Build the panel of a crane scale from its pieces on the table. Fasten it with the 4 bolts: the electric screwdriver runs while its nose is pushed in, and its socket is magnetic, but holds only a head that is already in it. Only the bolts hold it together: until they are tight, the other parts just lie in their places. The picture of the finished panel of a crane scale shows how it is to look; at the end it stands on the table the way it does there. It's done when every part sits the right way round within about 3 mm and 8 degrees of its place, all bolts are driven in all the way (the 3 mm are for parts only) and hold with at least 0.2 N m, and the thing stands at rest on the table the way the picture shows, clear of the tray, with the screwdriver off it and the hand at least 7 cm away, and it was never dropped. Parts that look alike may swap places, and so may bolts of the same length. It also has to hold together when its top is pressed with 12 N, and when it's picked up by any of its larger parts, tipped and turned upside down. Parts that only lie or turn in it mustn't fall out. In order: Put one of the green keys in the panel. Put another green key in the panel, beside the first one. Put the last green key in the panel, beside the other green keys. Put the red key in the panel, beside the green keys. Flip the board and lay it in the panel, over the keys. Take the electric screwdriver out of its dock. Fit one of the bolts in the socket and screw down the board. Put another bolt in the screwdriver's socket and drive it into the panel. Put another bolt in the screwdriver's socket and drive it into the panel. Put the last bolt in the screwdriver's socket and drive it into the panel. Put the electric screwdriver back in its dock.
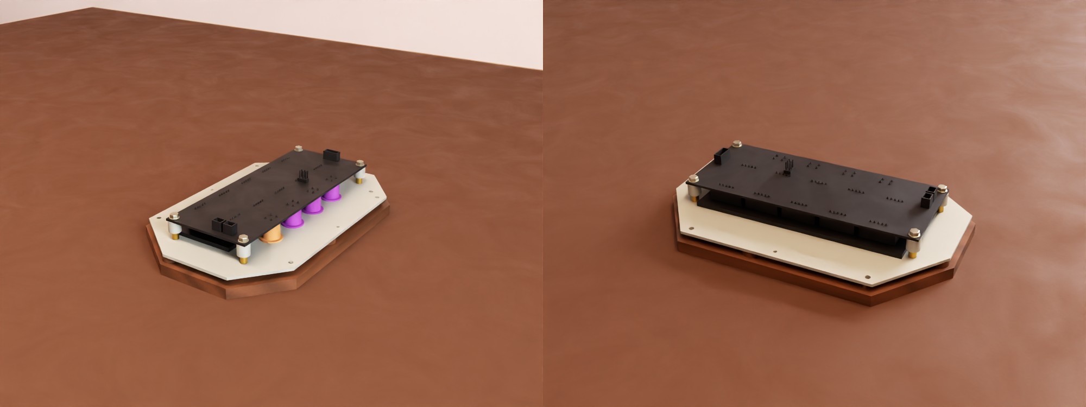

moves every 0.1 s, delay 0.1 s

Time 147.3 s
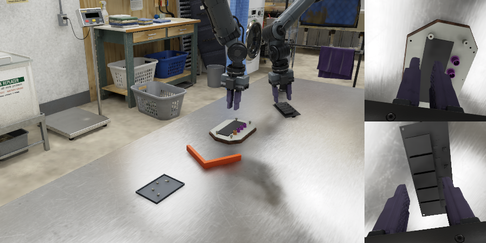C524 R610623584520598502598480507046e642508616 L548615541499600500582501442018e516499490

R506524498e499510490
R503520499
R500512500
R501505500
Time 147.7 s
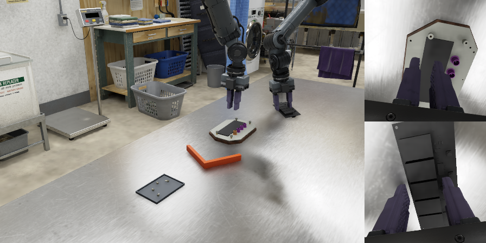C524 R611631583520598501598480508046e641511612 L548615541499600500582500442018e516499490

hold
R500500500500500500460
R500500500500500500460
R500500500500500500460
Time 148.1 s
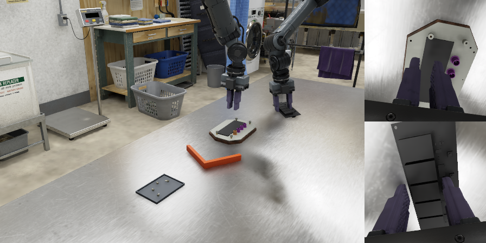C524 R612631583520598501598480508044e642512612 L548615541499600500582500442018e516499490

hold
R500500500500500500463
hold
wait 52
R500494500500501500500 L502498503501500498540
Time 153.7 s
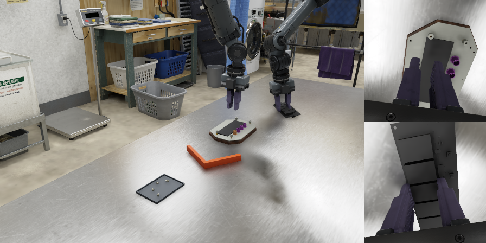C524 R612631583520598501598480507033e642512612 L549614541500600500582500442018e516499490

R499483500500501501500 L505492509504499494540
R497476500497506505500 L507487515508498489540
R492475498493514512500 L509485518511497484540
R489477497489521517500 L511485518513497482540
